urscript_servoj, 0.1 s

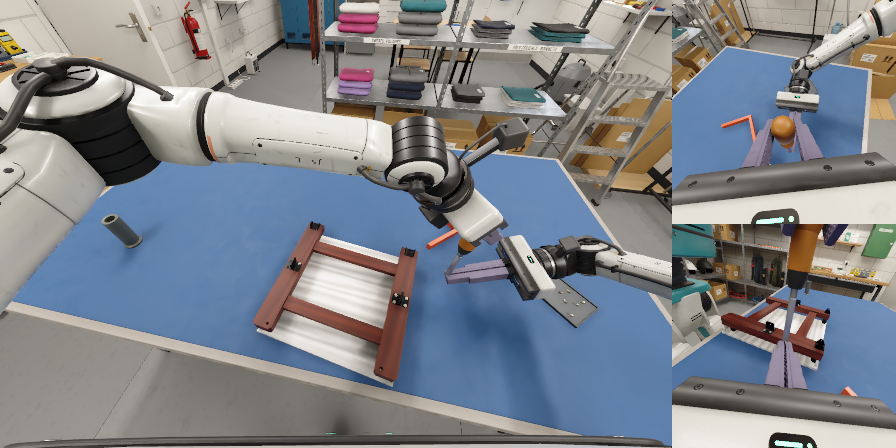R joints 58 65 -96 70 -13 74 -124, 417 -263 93, 1 95 -32, 100 -1 0, 2. L joints 98 -1 -98 91 -103 39 -151, 422 -263 257, 20 -69 -69, -96 -29 1, 35. Torso joints 374. Base. Camera 148 -1 580, 66 0 -75, -1 -100 0
servoj([1.0132, 1.1311, -1.6708, 1.2188, -0.2185, 1.2931, -2.1717]) # right
rq_move(251) # right
servoj([1.7031, -0.0254, -1.7068, 1.5868, -1.7910, 0.6817, -2.6378]) # left
rq_move(185) # left
set_torso([0.374])
set_base([0.000, 0.000, 0.0000])

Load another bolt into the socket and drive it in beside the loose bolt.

servoj([1.0132, 1.1308, -1.6711, 1.2188, -0.2198, 1.2921, -2.1714]) # right
rq_move(222) # right
servoj([1.7017, -0.0255, -1.7086, 1.5880, -1.7954, 0.6805, -2.6346]) # left
rq_move(255) # left
set_base([0.000, 0.000, -0.0001])
